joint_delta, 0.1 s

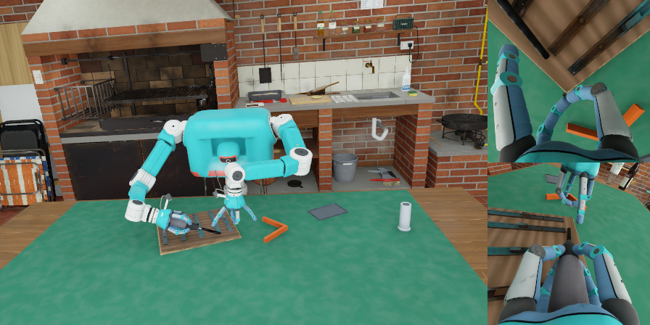R joints 51 29 -29 58 112 -81 37, 544 -104 831, -14 91 -38, 88 -6 -47, 22, tips 0 -17 123, 16 0 123, 0 19 122, -18 0 123. L joints 74 30 -62 84 -105 89 -90, 506 77 820, 3 -8 -100, -91 -43 1, 0, tips 0 5 111, 87 0 116, 0 -6 111, -87 0 116. Torso joints 366. Base. Camera 1813 335 1543, -93 -14 -33, -13 99 -7

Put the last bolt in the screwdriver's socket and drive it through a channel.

R500501500503500500501485t501522486i470498479m505471481r527499484 L508451483433486474460501t500499498i500500500m500503498r500500500 B500500500
